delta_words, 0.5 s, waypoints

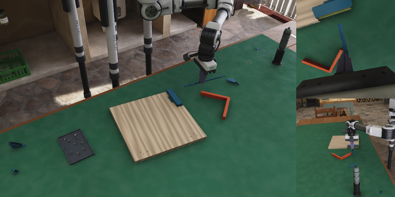R 244 821 1033, 0 100 1, -36 -1 93, 0. Base. Camera 896, 0 67 74, 100 0 0

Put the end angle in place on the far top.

R left 96 up 1 near 176 ccw 1 open 2 B500500500
